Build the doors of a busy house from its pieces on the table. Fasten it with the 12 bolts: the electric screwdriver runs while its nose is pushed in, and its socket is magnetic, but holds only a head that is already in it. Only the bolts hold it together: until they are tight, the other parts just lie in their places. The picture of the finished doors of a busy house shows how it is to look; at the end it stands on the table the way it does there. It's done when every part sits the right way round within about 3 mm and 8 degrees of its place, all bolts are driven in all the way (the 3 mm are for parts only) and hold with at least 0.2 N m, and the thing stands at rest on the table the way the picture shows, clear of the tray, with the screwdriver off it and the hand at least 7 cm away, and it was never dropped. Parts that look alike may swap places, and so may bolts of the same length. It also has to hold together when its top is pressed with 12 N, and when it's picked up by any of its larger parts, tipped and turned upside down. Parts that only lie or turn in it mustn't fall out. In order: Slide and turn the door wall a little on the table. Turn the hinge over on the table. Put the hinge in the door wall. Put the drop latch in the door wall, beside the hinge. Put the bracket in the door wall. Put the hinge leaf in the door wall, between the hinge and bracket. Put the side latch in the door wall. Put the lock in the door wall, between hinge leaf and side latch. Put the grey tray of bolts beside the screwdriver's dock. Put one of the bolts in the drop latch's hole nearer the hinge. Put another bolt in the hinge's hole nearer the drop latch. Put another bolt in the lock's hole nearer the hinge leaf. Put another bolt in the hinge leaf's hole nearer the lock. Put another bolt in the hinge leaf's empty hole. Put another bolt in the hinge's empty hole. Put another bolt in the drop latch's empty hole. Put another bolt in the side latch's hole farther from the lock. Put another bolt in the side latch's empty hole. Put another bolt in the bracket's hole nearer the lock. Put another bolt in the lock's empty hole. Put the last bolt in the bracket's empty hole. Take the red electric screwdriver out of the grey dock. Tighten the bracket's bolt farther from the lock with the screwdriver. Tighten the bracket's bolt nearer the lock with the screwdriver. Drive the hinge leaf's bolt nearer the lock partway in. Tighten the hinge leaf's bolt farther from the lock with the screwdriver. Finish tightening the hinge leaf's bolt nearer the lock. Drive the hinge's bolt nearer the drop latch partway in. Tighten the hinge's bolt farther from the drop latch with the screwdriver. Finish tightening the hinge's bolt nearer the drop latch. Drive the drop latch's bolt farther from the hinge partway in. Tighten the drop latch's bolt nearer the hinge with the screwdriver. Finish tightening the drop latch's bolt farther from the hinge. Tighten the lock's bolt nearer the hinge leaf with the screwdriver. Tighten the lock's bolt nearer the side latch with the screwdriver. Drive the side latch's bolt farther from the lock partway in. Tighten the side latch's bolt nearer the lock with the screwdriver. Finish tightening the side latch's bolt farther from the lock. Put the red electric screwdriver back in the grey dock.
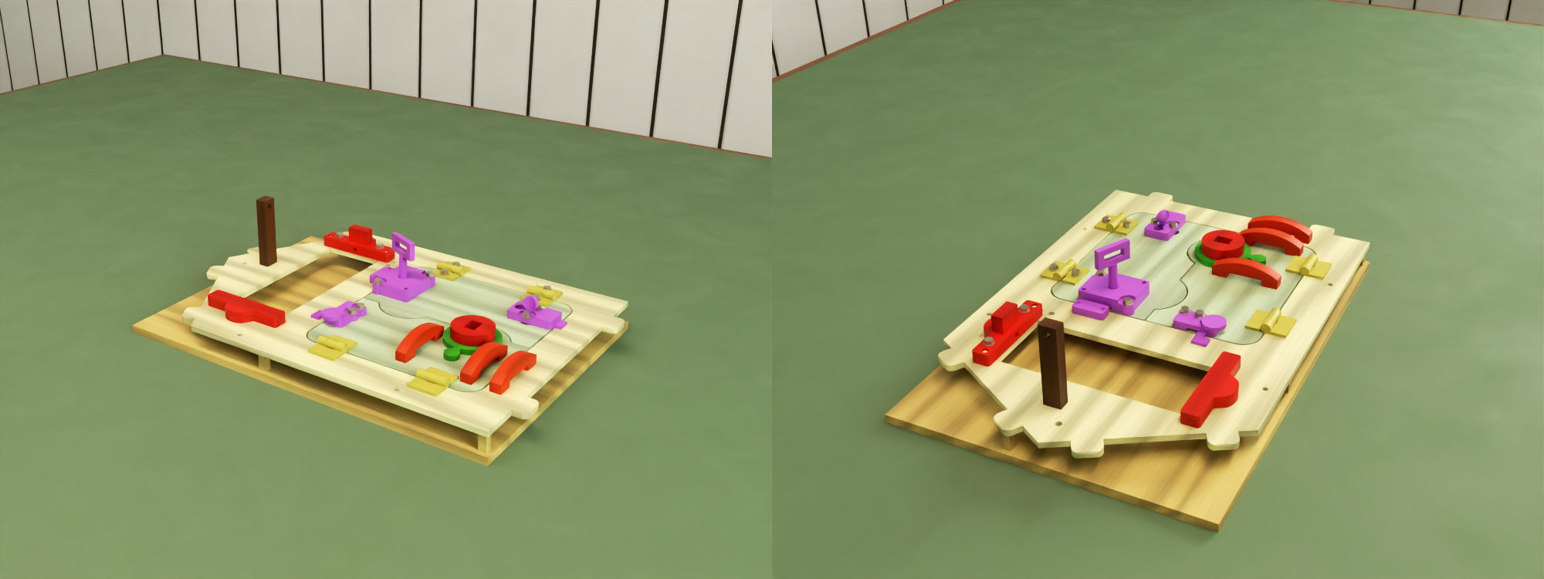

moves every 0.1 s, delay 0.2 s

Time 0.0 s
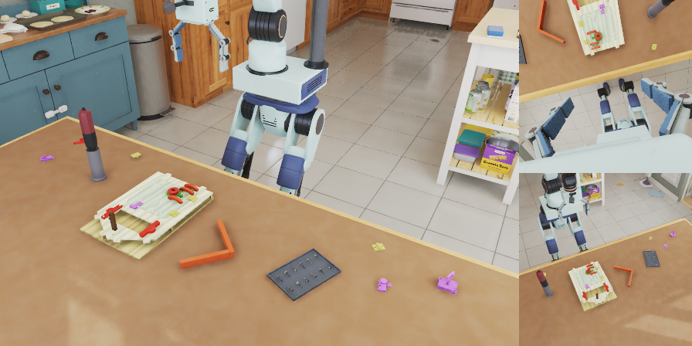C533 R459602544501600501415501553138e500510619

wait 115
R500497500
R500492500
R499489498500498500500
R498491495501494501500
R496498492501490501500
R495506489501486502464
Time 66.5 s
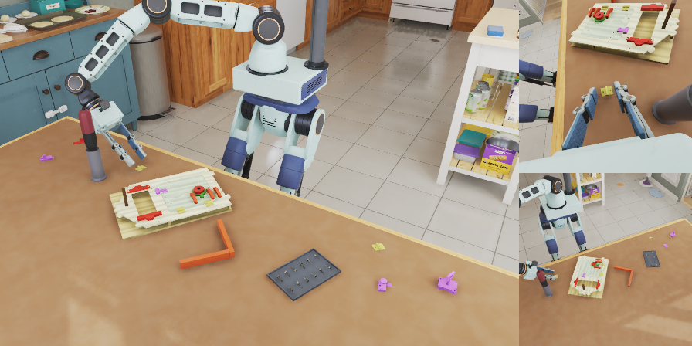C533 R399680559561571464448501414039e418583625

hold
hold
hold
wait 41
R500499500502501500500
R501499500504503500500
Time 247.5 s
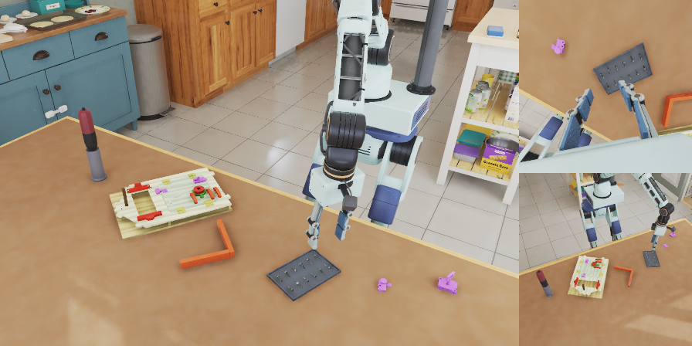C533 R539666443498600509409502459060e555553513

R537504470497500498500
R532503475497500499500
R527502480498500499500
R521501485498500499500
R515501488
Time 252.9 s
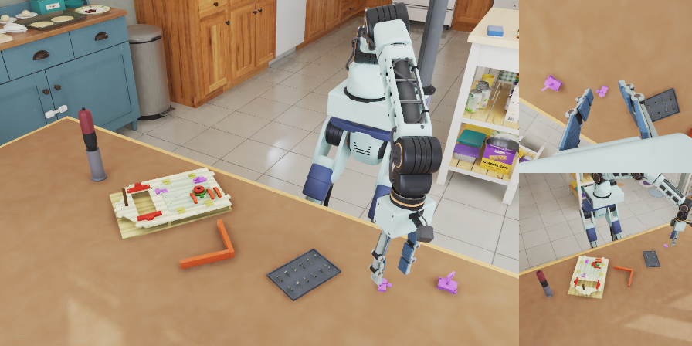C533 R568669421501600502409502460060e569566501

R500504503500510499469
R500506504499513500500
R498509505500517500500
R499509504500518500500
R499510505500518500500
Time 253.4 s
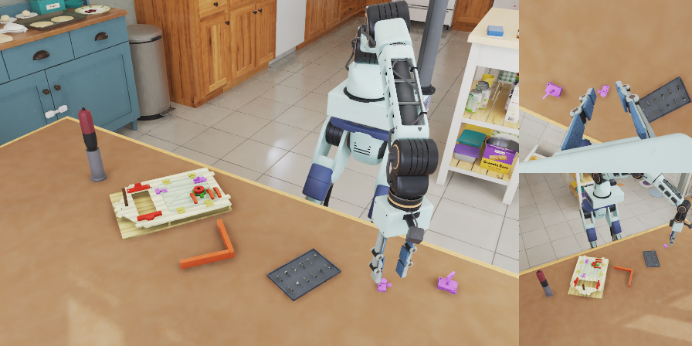C533 R568671422501600501403502477040e569565502

R500509505500518500500
R500509504500517500500
R499510504500515500500
R499508503500511500500
R499506503500509500500
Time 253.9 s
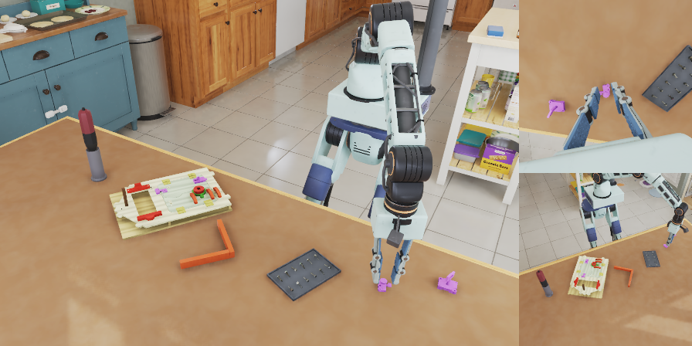C533 R567677425502600501401501510029e571565502

R500506502500507500500
R501507501
R501507500500501500500
R500505500
hold
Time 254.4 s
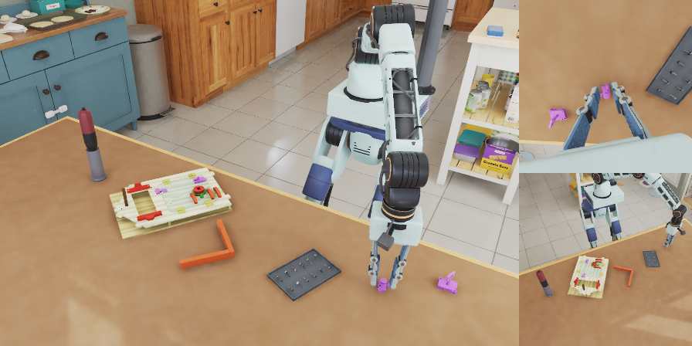C533 R567680426502600501403502523029e572566501

hold
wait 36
R500502500
R500504501
R500504500
R500504500
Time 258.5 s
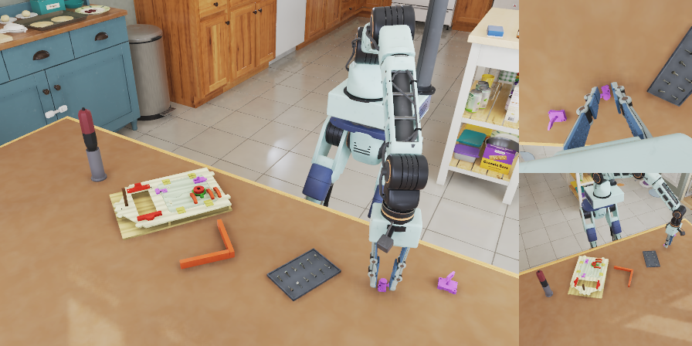C533 R567682426502600501403502523029e572566501

R500504500
R500505501
R500505501
R500504501
R500502500
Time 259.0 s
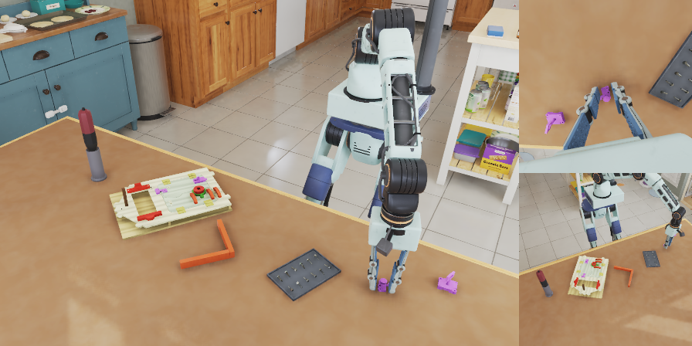C533 R567684426502600501403502523029e572568500

hold
hold
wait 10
R500501499
hold
R501501499
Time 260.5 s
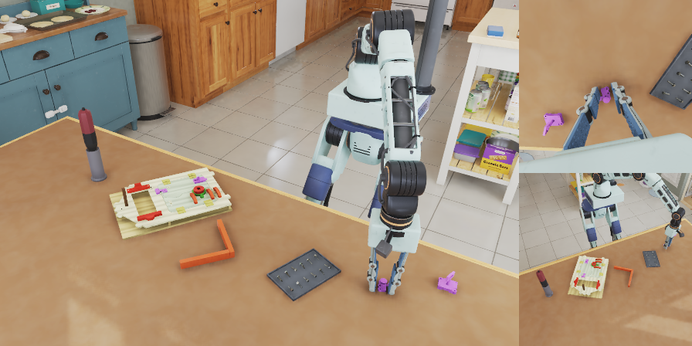C533 R567685426502600501403502523029e572568500

R500501500
R500502500
hold
R500502500
hold
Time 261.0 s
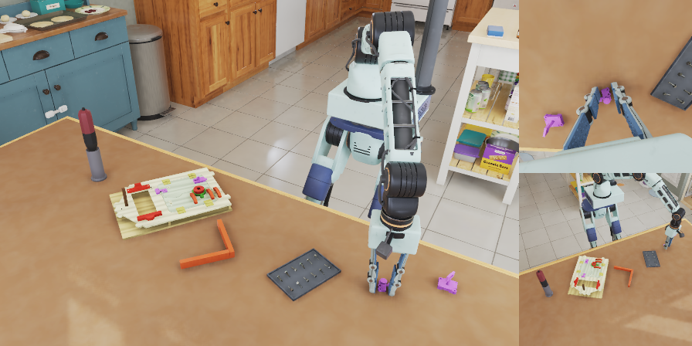C533 R567686426502600501403501523029e572569500

hold
R500501500500501500484
hold
hold
R500501500
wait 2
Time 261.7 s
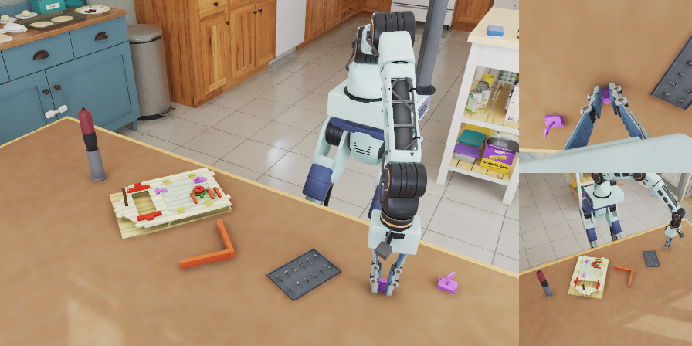C533 R567686426502600501403501524017e572569500

R500502499
hold
hold
R500501500
hold
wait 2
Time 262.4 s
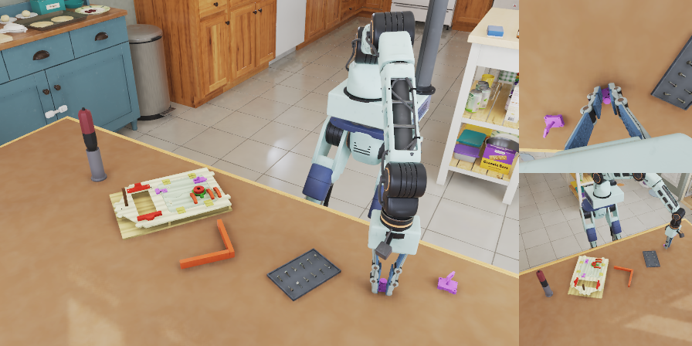C533 R567686426502600501403501524017e572569500

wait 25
R500500500
R500497500
R500492500
R500487500
R500486500
R500488500
R500490500
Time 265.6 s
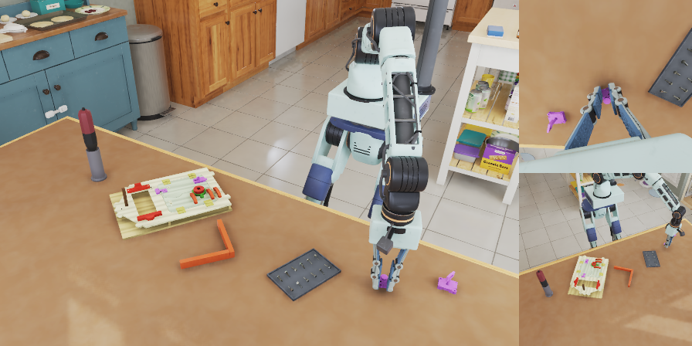C533 R567681426502600501403501524017e572566501

R501492500
R501494500
hold
hold
hold
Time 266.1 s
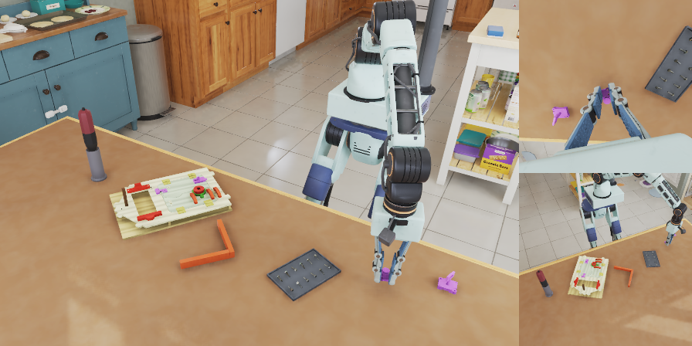C533 R567677426502600501403501524017e572564502

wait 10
B500497500
B500490500
B500483500
B499477500
B499472499
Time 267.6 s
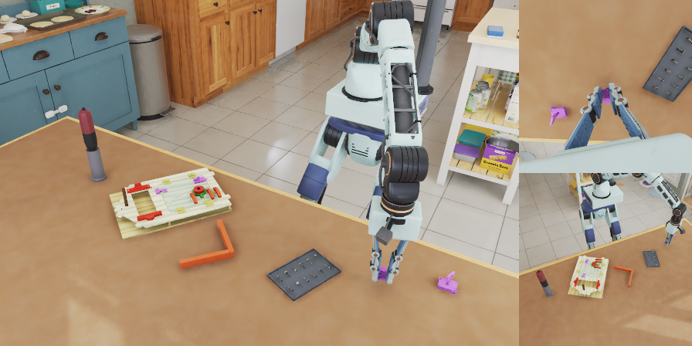C533 R564677428501600501403501524017e569564504

B499468499
B500467500
B500468500
B499470499
B499474499
